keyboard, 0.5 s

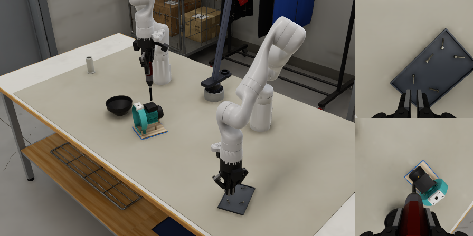R -156 799 1639, 0 100 0, -27 0 -96, 30. L 144 1022 1108, 0 100 0, 94 0 35, 7. Camera 1095, -2 54 84, 100 4 0

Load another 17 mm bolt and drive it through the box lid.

R> d1 f10 x11
